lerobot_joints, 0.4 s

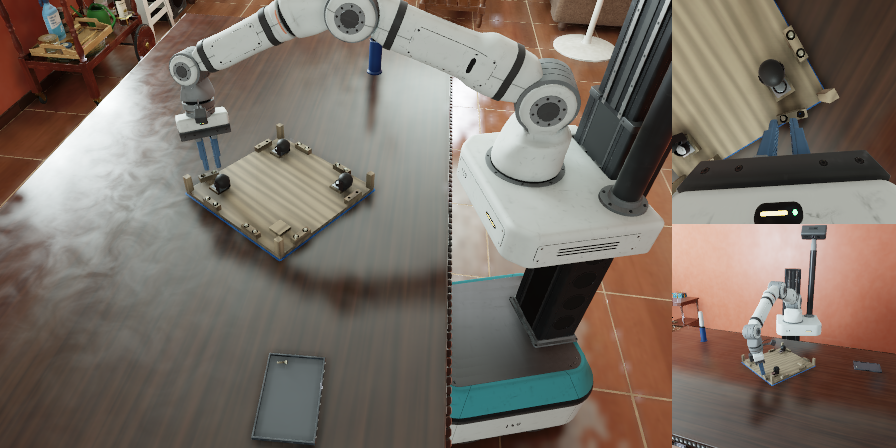R joints 20 64 55 11 68 -126, 727 -197 43, -4 21 -98, 98 19 0, 16. Torso joints 455. Base. Camera 612 829 776, -13 -72 -68, -99 17 0
{"j1.pos": 19.8, "j2.pos": 64.2, "j3.pos": 54.5, "j4.pos": 11.1, "j5.pos": 68.4, "j6.pos": -125.8, "grip.pos": 15, "t1.pos": 455.0, "forward.pos": 0.0, "left.pos": 0.0, "turn_left.pos": 0.0}

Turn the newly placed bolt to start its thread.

{"j1.pos": 17.4, "j2.pos": 59.8, "j3.pos": 62.6, "j4.pos": 4.3, "j5.pos": 59.1, "j6.pos": -111.4, "grip.pos": 15, "t1.pos": 455.0, "forward.pos": 0.0, "left.pos": 0.0, "turn_left.pos": 0.0}
